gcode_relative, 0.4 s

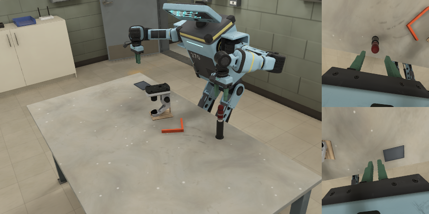R 442 -298 260, 1 0 -100, 1 -100 0, 14. L 377 492 264, 0 0 -100, 0 -100 0, 56. Base. Camera 1371 1522 983, -45 -75 -48, -84 54 -6

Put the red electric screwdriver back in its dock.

T2 G91 G1 X0.3 Y0.0 Z5.2
